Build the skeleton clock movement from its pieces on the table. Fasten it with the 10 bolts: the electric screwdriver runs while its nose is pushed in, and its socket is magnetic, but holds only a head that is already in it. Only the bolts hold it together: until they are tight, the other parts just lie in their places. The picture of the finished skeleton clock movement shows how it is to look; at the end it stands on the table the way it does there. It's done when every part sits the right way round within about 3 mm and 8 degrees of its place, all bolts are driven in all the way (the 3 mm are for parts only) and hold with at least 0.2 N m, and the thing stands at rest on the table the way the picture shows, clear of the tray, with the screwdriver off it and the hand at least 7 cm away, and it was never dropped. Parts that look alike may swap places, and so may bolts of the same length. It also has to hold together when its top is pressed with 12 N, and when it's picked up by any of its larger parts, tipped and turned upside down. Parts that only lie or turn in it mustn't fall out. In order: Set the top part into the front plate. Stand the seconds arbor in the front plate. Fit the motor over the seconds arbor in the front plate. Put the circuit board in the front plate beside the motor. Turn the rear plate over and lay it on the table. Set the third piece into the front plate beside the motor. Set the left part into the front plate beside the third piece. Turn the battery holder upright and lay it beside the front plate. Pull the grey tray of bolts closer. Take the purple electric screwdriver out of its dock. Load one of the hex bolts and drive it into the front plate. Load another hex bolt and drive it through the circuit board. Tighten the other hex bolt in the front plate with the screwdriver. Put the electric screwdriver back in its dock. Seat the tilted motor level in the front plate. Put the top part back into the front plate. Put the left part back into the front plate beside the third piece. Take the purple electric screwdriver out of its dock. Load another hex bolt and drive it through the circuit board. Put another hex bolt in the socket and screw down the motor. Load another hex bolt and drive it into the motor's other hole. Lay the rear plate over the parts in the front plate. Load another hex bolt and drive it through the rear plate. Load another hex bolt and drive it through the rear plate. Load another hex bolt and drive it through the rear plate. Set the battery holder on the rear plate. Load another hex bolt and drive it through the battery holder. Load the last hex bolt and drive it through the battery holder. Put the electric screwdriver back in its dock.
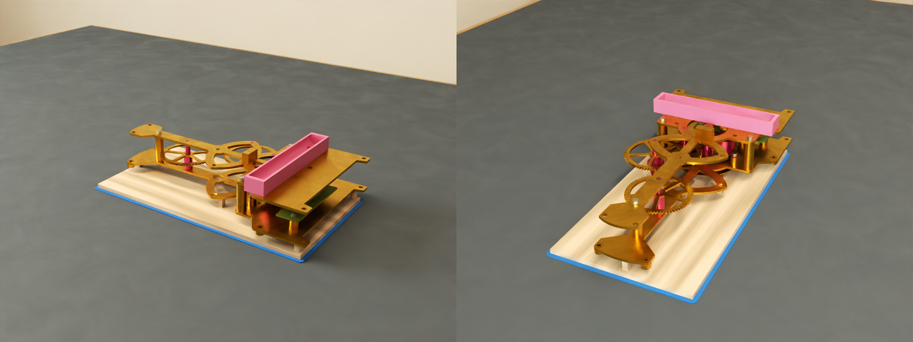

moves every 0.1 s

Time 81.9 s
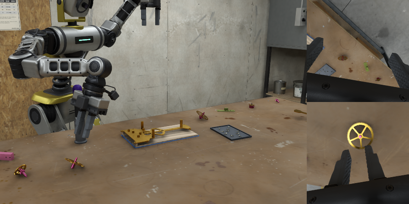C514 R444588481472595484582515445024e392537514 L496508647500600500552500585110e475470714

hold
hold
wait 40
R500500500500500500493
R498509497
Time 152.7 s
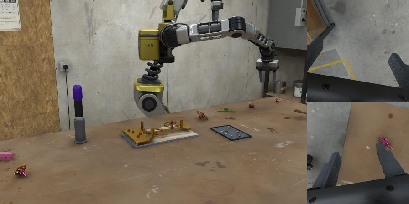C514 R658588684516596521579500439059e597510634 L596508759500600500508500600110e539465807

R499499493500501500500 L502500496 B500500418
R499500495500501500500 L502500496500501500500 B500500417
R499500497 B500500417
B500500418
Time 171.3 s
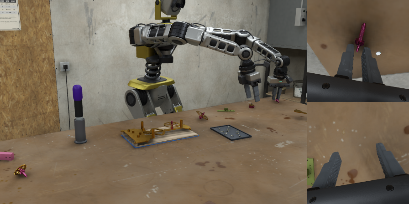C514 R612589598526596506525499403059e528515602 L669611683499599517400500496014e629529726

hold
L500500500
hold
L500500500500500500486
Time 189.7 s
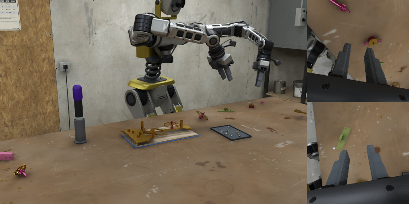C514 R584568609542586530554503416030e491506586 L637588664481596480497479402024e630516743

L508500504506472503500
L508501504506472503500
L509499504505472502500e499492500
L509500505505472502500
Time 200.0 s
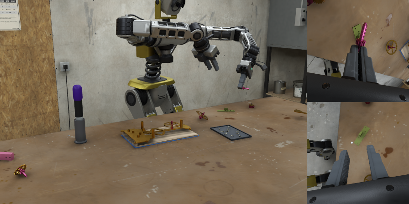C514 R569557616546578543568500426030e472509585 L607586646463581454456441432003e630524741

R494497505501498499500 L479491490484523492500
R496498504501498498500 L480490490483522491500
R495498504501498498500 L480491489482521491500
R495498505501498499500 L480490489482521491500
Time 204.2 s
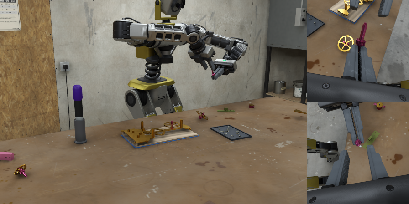C514 R566557622547574549573499431022e469512585 L572570628440546435427500568003e627542733

R507510507501499502500
R508511508
R506508506e508498499
R502505503
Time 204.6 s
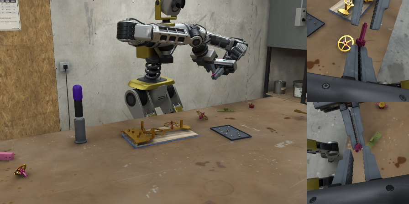C514 R569561625545574550573501432017e473512585 L572570628440546435427500568003e627542733

hold
hold
R500499500500500500483
hold
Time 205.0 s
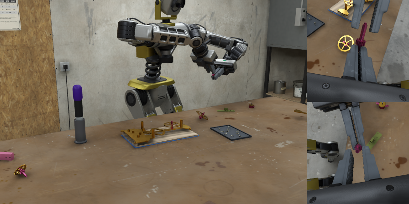C514 R569562625545574550573501432006e474512585 L571570628440546435427500568003e627542733

hold
hold
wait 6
L500500499500500500527
hold
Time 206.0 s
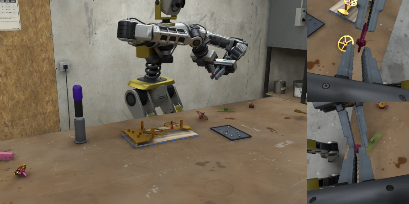C514 R569562625545574550573501432005e474512585 L572570628440546435427500568028e627542733

L500500500
hold
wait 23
L501499501
R497494496499499500500 L509495509501499500500
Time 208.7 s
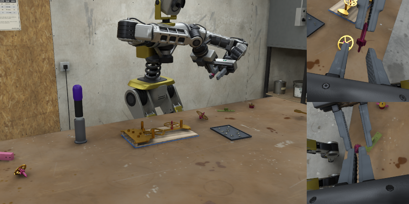C514 R569562625545574550574501432005e474512585 L572569629440546435427500568030e627542733

R493487492498497501500 L518489518502498499500
R491485492496494502500 L527484527505495499500
R492488494494491502500 L533481532508490499500
R494490495493488503500 L535481535513485499500
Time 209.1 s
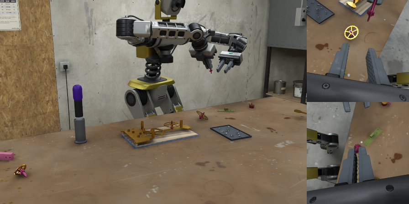C514 R566556622539578549579499438005e472510585 L583563639446551433421496561030e629535746

R495490496491486504500 L533482535518480499500
R495490497490485504500 L534482536519478499500
R495490497490485503500 L536482538519477498500
R495491497491485504500 L537483539518477498500e491476529
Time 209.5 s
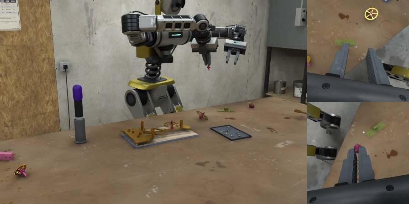C514 R563552620523587544592496460005e478506585 L600554657471572437405485526030e627523761

R496491496491485504500 L538483539517476498500
R496492496491485504500 L538483539515474497500
R496492496491486503500 L537483539513473496500
R496492497492488503500 L537482538511473495500
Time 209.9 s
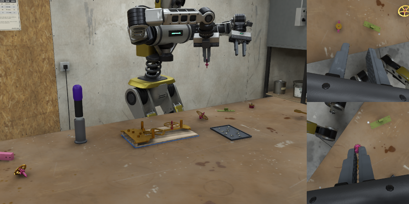C514 R561548619510593535598497481005e484500586 L616547674497584446402488485030e623516773

R497493497493490503500 L537483538510474495500
R498494498495491502500 L533485534509477495500
R498494498496492502500 L527487529508480496500
R498496498496494502500 L520490521506485497500
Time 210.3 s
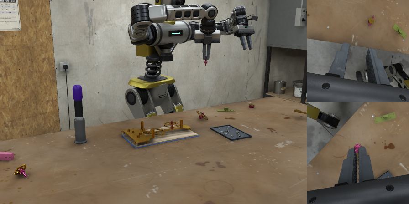C514 R560545618502596529600500494005e488497587 L628540688518590460411497454030e619515778

R499497499496495501500 L515493515505489498500
L508496509503494499500
R500499500
hold
hold
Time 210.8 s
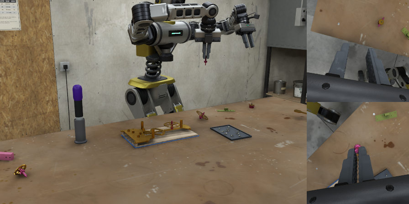C514 R560544618501597526600500498005e489496588 L631539691522591464415500447030e619514779

hold
hold
R498500499 L500500498 B500500493
R493500496500502500500 L499500491500502500500 B500500477
R485500492500504500500 L496500480500504500500 B500500459
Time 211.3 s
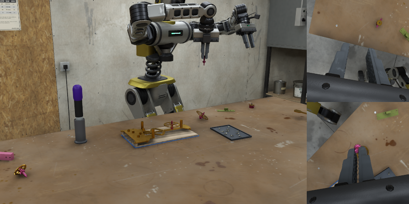C514 R556544616502597526600500494005e484497588 L631539686521591463413500451030e622514774

R479501489500506500500 L493500473500506500500 B500500446
R479500491500506500500 L492500474500506500500 B500500438
R484499495500505500500 L494500481500505500500 B500500437
R491499498 L496500490 B500500441
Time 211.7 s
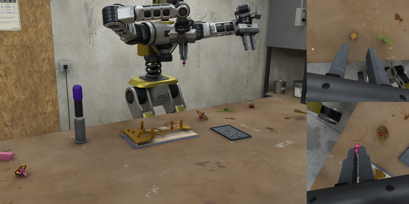C514 R531544606509597525595500468005e454498596 L621539655511591459403500475030e634513743

R500500500 L500500500 B500500452
R510500502500497500500 L505500510500498500500 B500500467
R519500503500495501500 L511500520500495500500 B500500485
R524500504500494501500 L515500525499493500500
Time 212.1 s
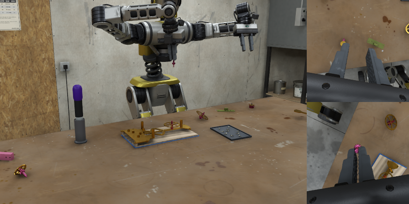C514 R523545605510597524592500461005e446498601 L616539647508591459402500482030e637513733

R522500504500494500500 L513500524499494500500
R514500503500496499500 L508500516500496500500
R507500501500498499500 L503500507
hold
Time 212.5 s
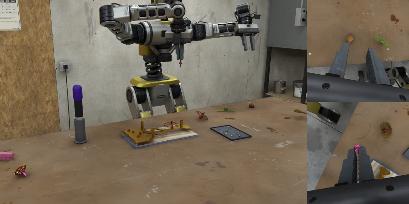C514 R530545606508597525595500467005e453497599 L620539654510590459403500476030e636514742

hold
hold
hold
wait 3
R500503500 L500503500
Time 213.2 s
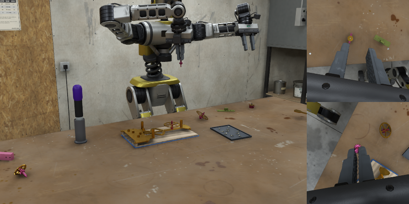C514 R530545606509597525595500468005e454497599 L620539654510591459403500476030e636514741

R500506500 L500506500e500506500
R500507500 L500507500
hold
hold
hold
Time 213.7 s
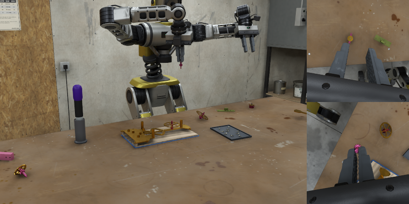C514 R530547606509597525595500468005e453499599 L620541654510591459403500476030e636516742

hold
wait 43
R495505491500504500500
R487512479499509501500
R481519468498513502500
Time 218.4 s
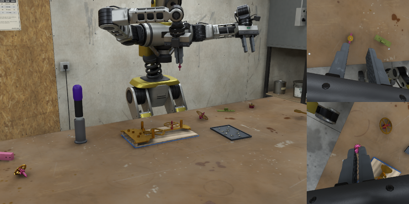C514 R528549602510597524592500461005e451501599 L621541654510591459403500476030e636516742

R479522463498515502500
R478524460498517502500
R477526458498518502500
R476526458498518502500
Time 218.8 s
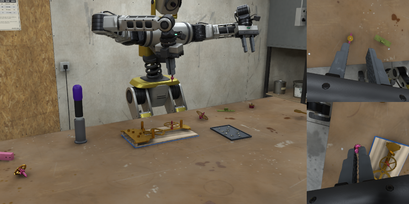C514 R518559585512598518580502440005e444506600 L620541654510591459403500476030e636516742

R475525459497517503500
R476525459497517503500
R477526459497518502500
R477526459497518502500e500507500
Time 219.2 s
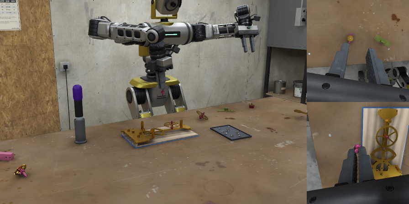C514 R508571567512598512561502421005e441511600 L620541654510591459403500476030e636516742

R477524460498517502500
R477522460498517502500
R477522459497517502500
R479522463497515502500
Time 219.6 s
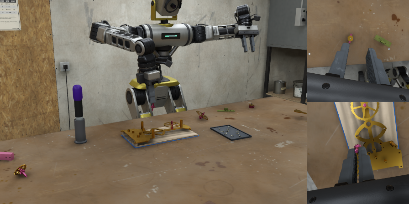C514 R497581549512599506538501408005e443515599 L620541654510591459403500476030e636518741

R484520469498512502500
R490518480499508501500
R496516491499504500500
R499511497
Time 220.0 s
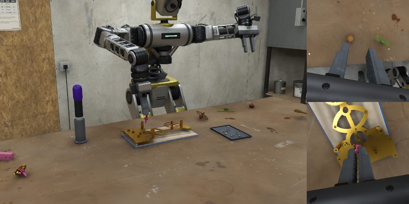C514 R492589540511599503526500403005e448520597 L620541654510591459403500476030e636518741

hold
hold
hold
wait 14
R500503500
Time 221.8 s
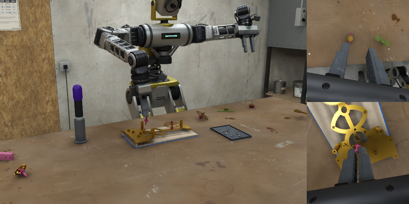C514 R492590540511599503526500403005e448520597 L620541654510591459403500476030e636518741

R500512500500500501500
R500519500
R500517499
R500511499
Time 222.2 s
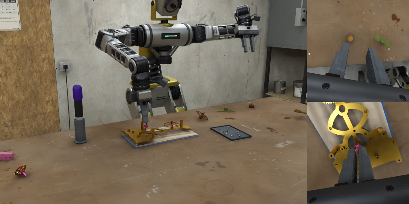C514 R492597540510599503526500404005e449523597 L620541654510591459403500476030e636518741

hold
hold
hold
R500500500
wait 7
R500501501
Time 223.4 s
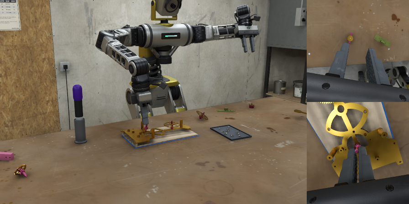C514 R492598540510599503526500403005e450524597 L620541654510591459403500476030e636518741

R500503501
hold
R500502500500500499500
R501502500501500497500
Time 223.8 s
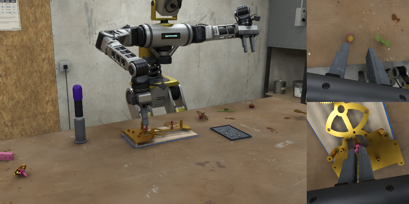C514 R493599540511599503526500404005e449524597 L620541654510591459403500476030e636518741

R500501500502500495500
R500500500501500495500
R499500500501500496500
R499500500501500496500
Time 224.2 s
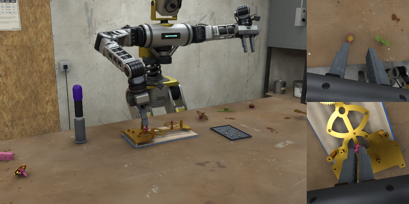C514 R492599540518598505526500404005e448526597 L620541654510591459403500476030e636518741

R499500500501500497500
R499500500501500497500
hold
R499501500500500498500
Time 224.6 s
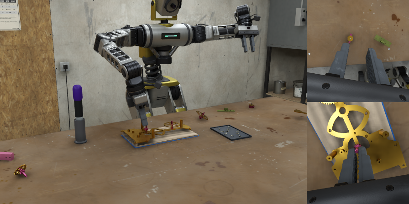C514 R492599540521598506526500403005e447526598 L620541654510591459403500476030e636518741

R499501500500500497500
R498502500501500498500
R498501500501500499500
hold
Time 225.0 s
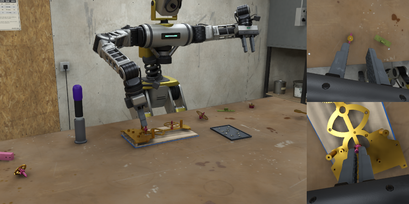C514 R491599540524597507526500403005e446527598 L620541654510591459403500476030e636518741

R500500500
hold
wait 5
R500503500
R500506500
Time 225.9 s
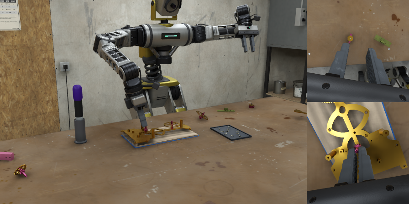C514 R491600540524597507526500403005e446527598 L620541654510591459403500476030e636518741

R500507501
R500505501
R500503501
hold
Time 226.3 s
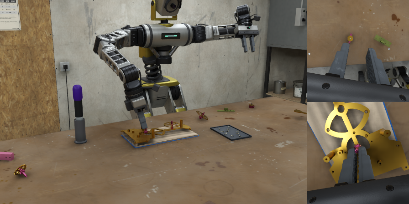C514 R491602540524597506526500403005e446528598 L620541654510591459403500476030e636518741

hold
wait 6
R500501501501500499514
R500501501501500499505
R500500500
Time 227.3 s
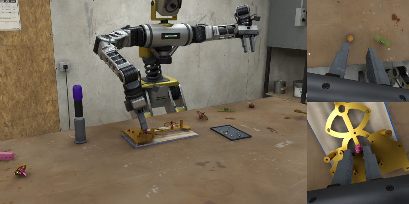C514 R491602540525597507526500403019e447529598 L620541654510591459403500476030e636518741

R500497499
R500495499
R500493500
R500490500
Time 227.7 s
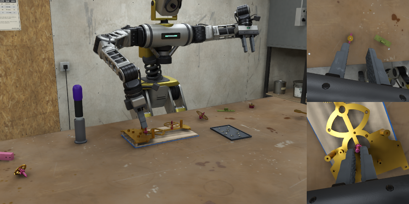C514 R491601540525597507526500403010e446528598 L620541654510591459403500476030e636518741

R500485499
R500480499
R500479500
R501480501
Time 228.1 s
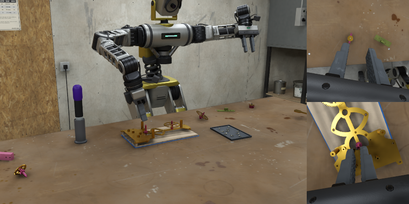C514 R491593540525597507526500403010e445524598 L620541654510591459403500476030e636518741

R501484500
R501488500500500501540
R500493500500500500540
R500498500500500500535
